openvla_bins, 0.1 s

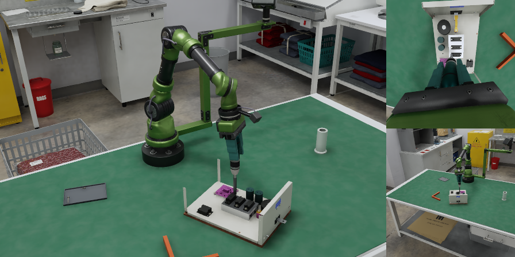R 134 77 1355, 17 91 39, -45 42 -79, 30. Camera 905, -4 -89 -46

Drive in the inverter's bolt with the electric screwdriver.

128 129 128 128 128 128 56
